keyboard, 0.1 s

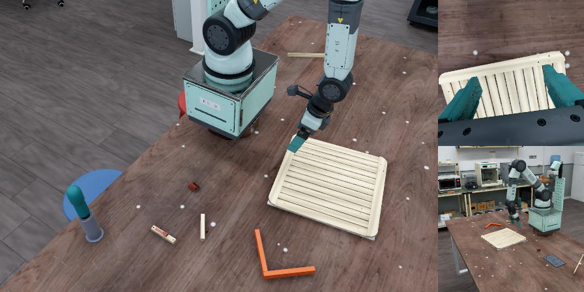R 237 782 768, -27 96 12, 41 0 91, 94. Camera 903, 0 73 68, 100 0 0

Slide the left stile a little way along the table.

> a14 f14 s3 j1
